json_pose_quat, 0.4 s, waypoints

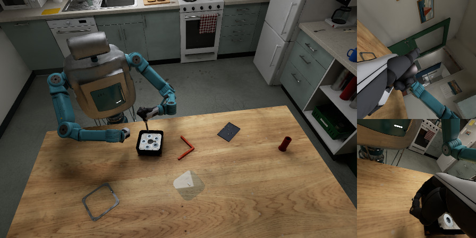R 439 -16 853, -15 -12 -98, -55 83 -2, 0, tips 18 41 106, 19 53 107, 6 45 63. L 452 90 1094, -62 -71 32, -73 68 9, 0, tips 65 -96 79, 21 -31 70, 5 -32 60. Base. Camera 1291 -56 1902, -60 30 -75, 47 88 -3
{"right": {"position": [0.439, -0.016, 0.853], "rotation": [0.090, 0.287, -0.953, 0.037], "gripper": 0.000, "thumb": [0.018, 0.041, 0.106], "index": [0.019, 0.053, 0.107], "middle": [0.006, 0.045, 0.063]}, "left": {"position": [0.452, 0.090, 1.094], "rotation": [0.755, 0.266, -0.517, 0.303], "gripper": 0.000, "thumb": [0.065, -0.096, 0.079], "index": [0.021, -0.031, 0.070], "middle": [0.005, -0.032, 0.060]}, "base": [0.000, 0.000, 0.000]}

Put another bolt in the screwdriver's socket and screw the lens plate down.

{"right": {"position": [0.439, -0.015, 0.853], "rotation": [0.090, 0.287, -0.953, 0.038], "thumb": [0.020, 0.057, 0.095], "index": [0.022, 0.038, 0.096]}, "left": {"position": [0.451, 0.090, 1.094], "rotation": [0.754, 0.266, -0.518, 0.303], "thumb": [0.064, -0.096, 0.079], "index": [0.022, -0.032, 0.065], "middle": [0.005, -0.034, 0.058]}, "base": [-0.007, 0.072, -0.183]}
